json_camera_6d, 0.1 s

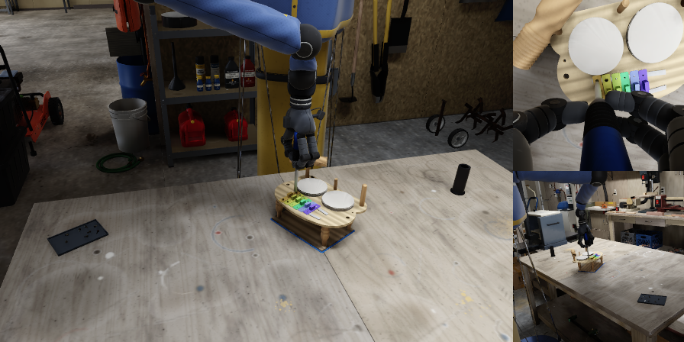R 120 -21 1239, -1 90 44, 44 40 -80, 14, tips 0 -21 158, 15 16 160, -15 16 160. Base. Camera 793, 0 -87 -50
{"arm": {"position": [0.120, -0.021, 1.239], "rotation": [0.900, -0.185, 0.396, 0.437, 0.404, -0.804], "gripper": 0.014, "thumb": [0.000, -0.021, 0.158], "index": [0.015, 0.016, 0.160], "middle": [-0.015, 0.016, 0.160]}, "base": [0.000, 0.000, 0.000]}

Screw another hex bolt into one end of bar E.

{"arm": {"position": [0.121, -0.021, 1.240], "rotation": [0.899, -0.185, 0.396, 0.437, 0.404, -0.804], "gripper": 0.001, "thumb": [0.000, -0.004, 0.148], "index": [0.015, 0.000, 0.150], "middle": [-0.015, 0.003, 0.154]}, "base": [0.000, 0.000, 0.000]}
